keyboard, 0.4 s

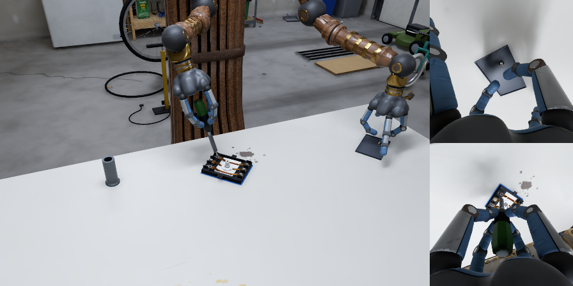R -31 580 1008, 32 93 -17, 77 -36 -52, 26, tips 0 -23 177, 24 0 178, 1 23 178, -21 0 179. L 643 699 1109, 0 100 0, 95 0 -31, 18, tips 0 19 163, 146 0 157, 0 -19 163, -146 0 158. Base. Camera 745, 0 56 83, 100 -1 0

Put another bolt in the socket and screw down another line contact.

R> f2 w1 x15 thumb 0 -1 0
